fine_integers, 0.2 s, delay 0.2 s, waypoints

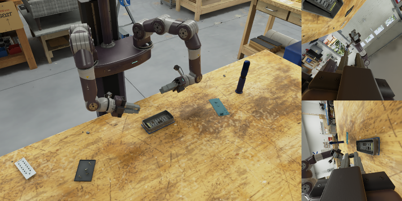R 465 -99 916, 29 88 -38, 9 -42 -90, 16. L 425 92 933, 1 -100 0, 56 0 83, 24. Base. Camera 1296 -536 1767, -65 41 -65, 53 85 0
46537,-9937,91635,-19781,956,-3533,1600,42513,9164,93274,15191,4717,-4626,2389,0,0,0

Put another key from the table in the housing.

45402,-7973,92043,-18826,-629,-3451,0,42537,8872,93283,14869,5942,-5859,2389,0,1,0
